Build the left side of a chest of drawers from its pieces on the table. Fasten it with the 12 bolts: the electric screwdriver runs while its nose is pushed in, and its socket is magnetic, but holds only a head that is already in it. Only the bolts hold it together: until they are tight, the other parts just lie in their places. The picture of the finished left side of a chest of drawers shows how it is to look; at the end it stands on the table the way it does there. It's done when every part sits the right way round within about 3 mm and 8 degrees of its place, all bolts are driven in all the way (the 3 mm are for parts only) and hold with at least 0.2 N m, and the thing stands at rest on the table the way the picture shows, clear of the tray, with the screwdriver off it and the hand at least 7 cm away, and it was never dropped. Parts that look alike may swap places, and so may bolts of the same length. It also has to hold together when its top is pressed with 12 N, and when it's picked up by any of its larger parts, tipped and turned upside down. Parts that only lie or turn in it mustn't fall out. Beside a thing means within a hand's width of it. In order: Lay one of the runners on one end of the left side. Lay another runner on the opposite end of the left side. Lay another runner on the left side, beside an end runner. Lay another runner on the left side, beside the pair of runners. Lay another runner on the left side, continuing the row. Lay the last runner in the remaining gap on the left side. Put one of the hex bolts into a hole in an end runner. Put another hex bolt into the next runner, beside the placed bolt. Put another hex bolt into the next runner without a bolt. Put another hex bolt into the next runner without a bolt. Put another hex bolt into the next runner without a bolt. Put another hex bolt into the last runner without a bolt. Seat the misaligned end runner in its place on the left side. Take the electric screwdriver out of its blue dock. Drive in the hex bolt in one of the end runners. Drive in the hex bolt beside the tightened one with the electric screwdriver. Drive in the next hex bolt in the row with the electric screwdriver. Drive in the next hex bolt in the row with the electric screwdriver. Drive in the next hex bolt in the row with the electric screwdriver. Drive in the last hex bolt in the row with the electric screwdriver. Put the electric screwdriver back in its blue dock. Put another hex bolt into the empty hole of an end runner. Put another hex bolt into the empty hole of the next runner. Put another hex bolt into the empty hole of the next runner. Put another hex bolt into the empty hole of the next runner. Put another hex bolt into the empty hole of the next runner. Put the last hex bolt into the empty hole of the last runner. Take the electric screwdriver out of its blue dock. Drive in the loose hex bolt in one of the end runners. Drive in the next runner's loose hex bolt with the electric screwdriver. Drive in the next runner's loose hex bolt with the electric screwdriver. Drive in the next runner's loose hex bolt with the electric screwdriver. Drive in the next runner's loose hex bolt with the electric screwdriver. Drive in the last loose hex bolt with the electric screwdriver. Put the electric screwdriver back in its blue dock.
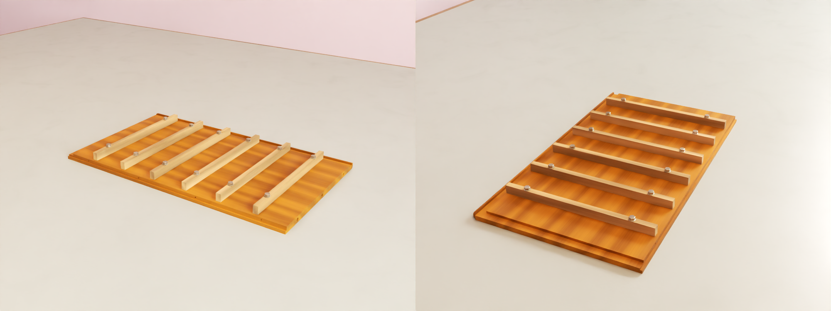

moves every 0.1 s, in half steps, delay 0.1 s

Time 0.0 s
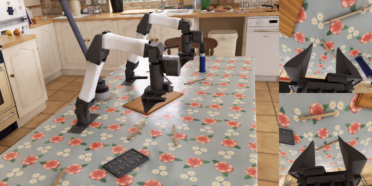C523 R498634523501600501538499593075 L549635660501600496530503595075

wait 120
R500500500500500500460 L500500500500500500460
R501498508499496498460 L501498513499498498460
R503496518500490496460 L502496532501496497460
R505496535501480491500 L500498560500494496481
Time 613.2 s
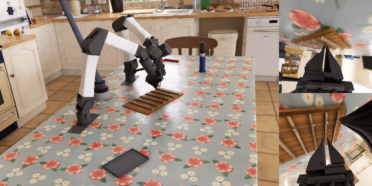C523 R511646614546586522542457580012 L515652633498571429600500497006

L496512501
L498512501
hold
hold
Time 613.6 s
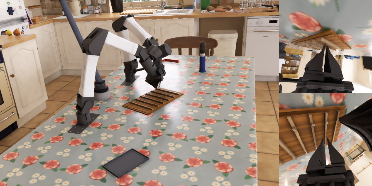C523 R511646614546586522542457580012 L515653633498571429600500497006

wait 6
L499510503
L499510503501500502504
hold
hold
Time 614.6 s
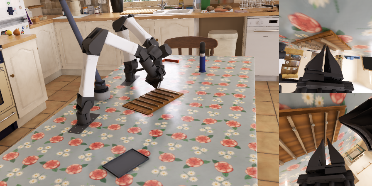C523 R511646614546586522542457580012 L515654633497571429600500497006

hold
hold
hold
L498502501500500500505
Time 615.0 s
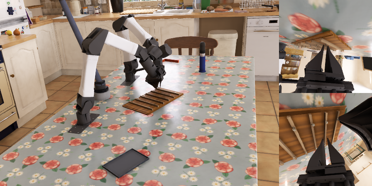C523 R511646614546586522542457580012 L515654633497571430600500497010

L501496497499500498500
L505486496
L507474495499498496500
L507460495
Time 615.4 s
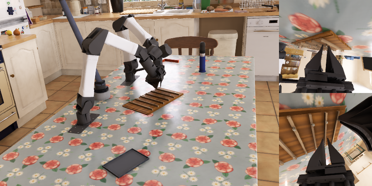C523 R511646614546586522542457580012 L515653633497571430600501497015

L507454495
L506454498497500497500
L502468499
hold
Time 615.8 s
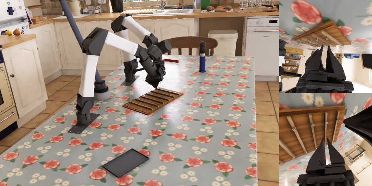C523 R511646614546586522542457580012 L516646633499570429600499497015

hold
hold
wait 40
L502490499497500499540
L509492505496494500540
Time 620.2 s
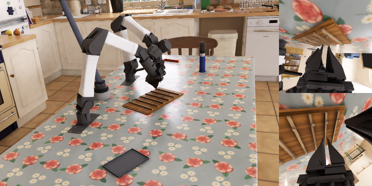C523 R511646614546586522542457580012 L515646633498570429600499497019

L515494516492488501540
L531490531487480501500
L542488546484474502500
L550484556479468502500
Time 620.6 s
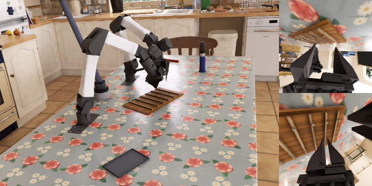C523 R511646614546586522542457580012 L521644638506566425600500508059

L550482562478466500500
L552478566477466496500
L554476567478466494500
L565472562480468493500
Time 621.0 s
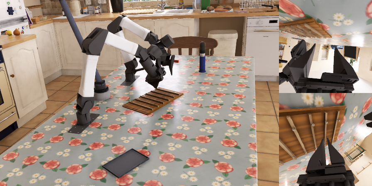C523 R511646614546586522542457580012 L531640650525556421595500530059

L576468556482470492500
L586466554482470492500
L594464553483472490500
L596464559483472490500
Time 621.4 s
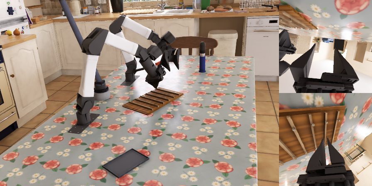C523 R511646614546586522542457580012 L545636661542546422588501548059

L595464566485474489500
L590468574485474489500
L586472582487474488500
L579474587487474488500
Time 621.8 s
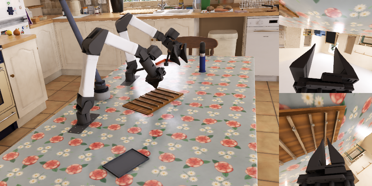C523 R511646614546586522542457580012 L561631674557537427578500562059

L575476593487474488500
L569476598489476487500
L562480602489476487500
L551482609490478487500
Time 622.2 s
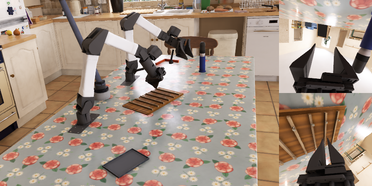C523 R511646614546586522542457580012 L573628692571528435567501574059

L543484610490478487500
L537484610492478486500
L531486602493482488500
L524490583494486491500
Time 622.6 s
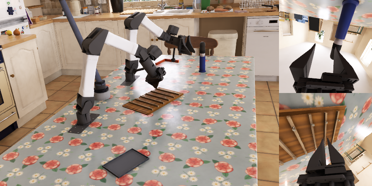C523 R511646614546586522542457580012 L579626711581520444557500582059

L518492562497490493500
L510492537
L506494521499498496500
hold
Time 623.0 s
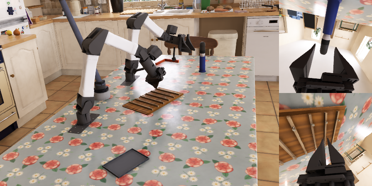C523 R511646614546586522542457580012 L581625719584518448553500585059

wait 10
L513496499
L526498490
L544498481
L560498466
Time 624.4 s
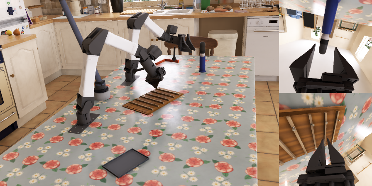C523 R511646615546586522542457580012 L582626719584517449552501585059

L569496458
L568498460
L560498466
L549500472
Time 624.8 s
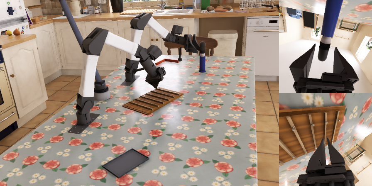C523 R511646615546586522542457580012 L593626711584517448553501585059

L535498480
L525498488
hold
L512498497
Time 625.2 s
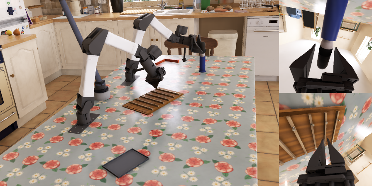C523 R511646615546586522542457580012 L598626708584517448553501585059

L510498498501500497460
L510498498501500497460
L508498499502498499460
L508498499502498499464
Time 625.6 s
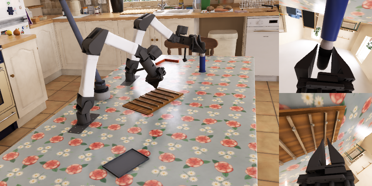C523 R511646615546586522542457580012 L598626708584517448553501585036

hold
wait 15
R507500506500500500497
R503502497499496503500 L509472496503500492500
R499502481496490506497 L511432496505502481500
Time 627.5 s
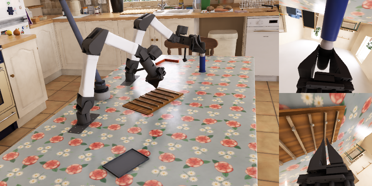C523 R511646615546586522541457580008 L598626708584517448553501585036

R489502461494480511500 L511410496508504477500
R484500444489472515500 L511394496508504476500
R478498433490468519500 L512374493
R472494434492466518500 L514356492
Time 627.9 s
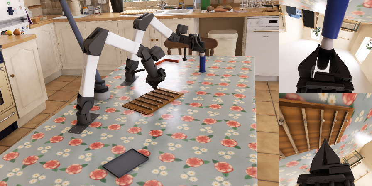C523 R508647606534591523531466589000 L598622708584517448553501585036

R469492433495464519500 L512340493
R465492434499464520500 L506332493
R464498435504464520500 L500332489
R457510435506464521500 L497336482507506480500
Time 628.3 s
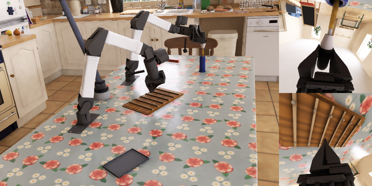C523 R501646593517595525514472595000 L599604708584515448553499585036

R456516438510464520500 L495350465507512480500
R456520442514464520500 L492372443509518479500
R457524450516468518500 L488404410507526480500
R460528460515474516500 L485438381506532483500
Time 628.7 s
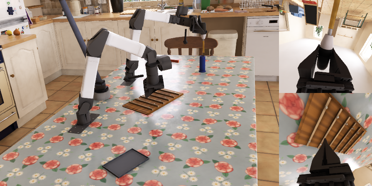C523 R494649582501594533494467594000 L598592700580516442559499581036

R470532478511482513500 L480454368504536483500
R481534497 L473460367505538481500
R490532506504496505500 L464464370503538481500
R495528504 L458466371503538481500
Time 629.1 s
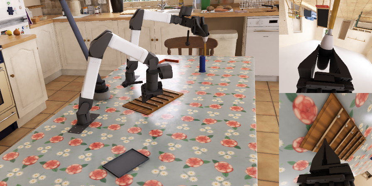C523 R491654579495593537489463592000 L595593677567517427574499567036

R496524501501500502500 L452468373502538482500
R497524497497498503500 L448466374501538480500
R496524495494498502500 L443466378501538480500
R496532491493498503500 L440464382498540479500
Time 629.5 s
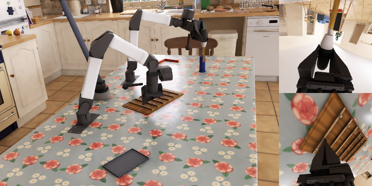C523 R491655579495593537488463592000 L586597655550518415586499550036

R499540486490496502500 L436462386498540479500
R499548481487496501500 L431464390496538480500
R500554478486494501500 L423466391496538480500
R501558476484494502500 L416468396495540483500
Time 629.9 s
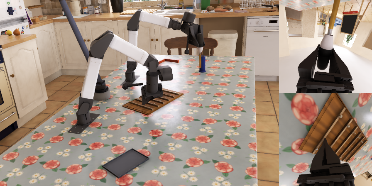C523 R491655579495593537488463592000 L575599635531518407595498531036

R501560474483494500500 L412468403495540481500
L408470409493538483500
L403470413492538484500
L405466417492540484500
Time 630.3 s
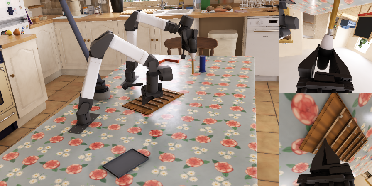C523 R491655579495593537488463592000 L559602619510518402599499510036

L402464420491540482500
L395466425489540483500
L389468432490538487500
L390468438489538487500
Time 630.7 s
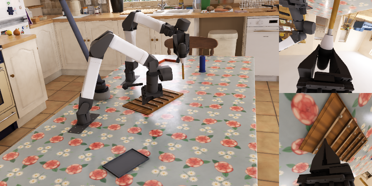C523 R491655579495593537488463592000 L542604606489518402599498489036

L389470443489540487500
L385472449487540488500
L384474456487540488500
L381474461487540488500
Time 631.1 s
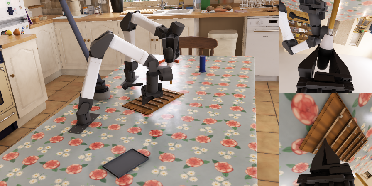C523 R491655579495593537488463592000 L523606596469518407595499468036

L382472467485540489500
L378474473486538491500
L376476480486538493500
L378476484484540493500
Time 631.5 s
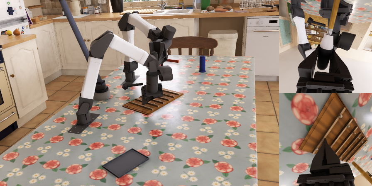C523 R491655579495593537488463592000 L502608591450518415586499449036

L382476490483540494500
L385476496483540494500
L397476500483536494500
L415476501483530494500
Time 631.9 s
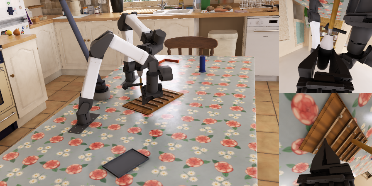C523 R491655579495593537488463592000 L483611590434517427574499433036

L442486499486520497500
L465496494488512498500
L481496490490506497500
L489494489
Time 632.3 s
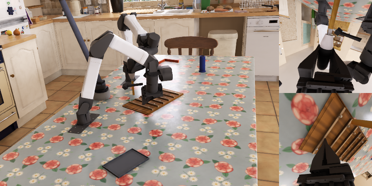C523 R491655579495593537488463592000 L475614590429516431569499428036

L494492490
L494492491
L495490493
L495486493
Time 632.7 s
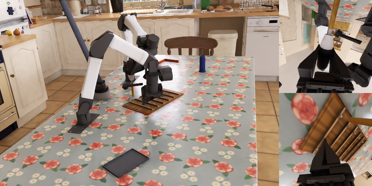C523 R491655579495593537488463592000 L475615590429517432569500428036

L496484491
hold
hold
hold
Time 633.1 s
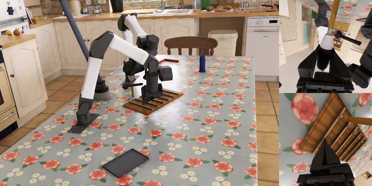C523 R491655579495593537488463592000 L475616590429517432569500428036

hold
hold
hold
hold
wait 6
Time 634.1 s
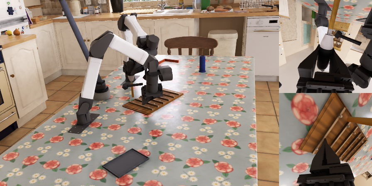C523 R491655579495593537488463592000 L475616590429517432569500428036

L496482491
L494486490
L493488488
L491490488
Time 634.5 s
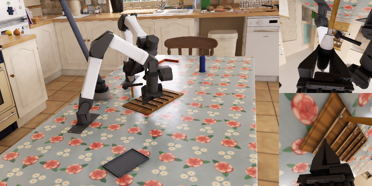C523 R491655579495593537488463592000 L474616589429517432569500428036

L493490488
L491492488
L493492488
L493492488
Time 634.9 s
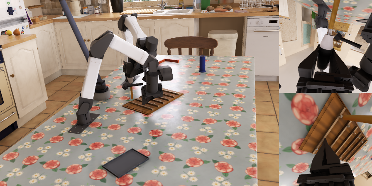C523 R491655579495593537488463592000 L473618588429517432569500428036

L496490489
L496486491
L497486493490504497500
L497490493493504498500
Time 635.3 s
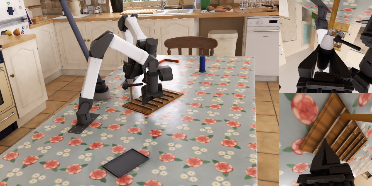C523 R491655579495593537488463592000 L473620588429517432569500428036

L496494495493502498500
L496496495495502498500
L497494499495500498500
L498492501
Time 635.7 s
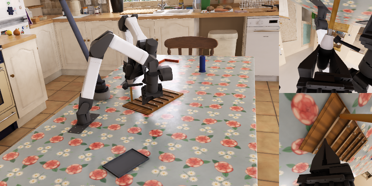C523 R491655579495593537488463592000 L473620588429517432569500428036

L496492501497498497500
L496494501
hold
hold
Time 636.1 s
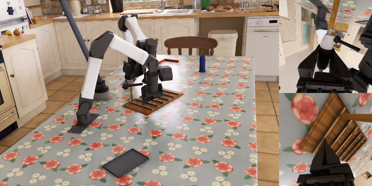C523 R491655579495593537488463592000 L473620588429517431570500428036

hold
hold
hold
hold
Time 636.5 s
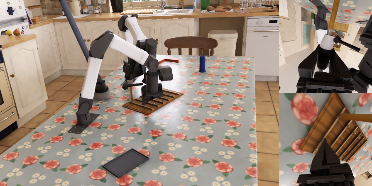C523 R491655579495593537488463592000 L473620588429517431570500428036

hold
hold
hold
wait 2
L500494500497500499500
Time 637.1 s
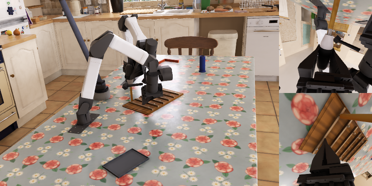C523 R491655579495593537488463592000 L473620588429517431570500428036

L507496497
L510494498
L508494503
L505492507
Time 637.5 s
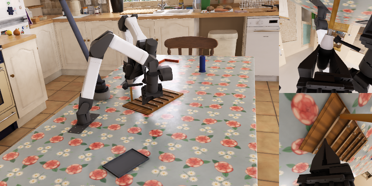C523 R491655579495593537488463592000 L473620588429517432569499428036

L500492506
L496492506
L491492506
L492492501
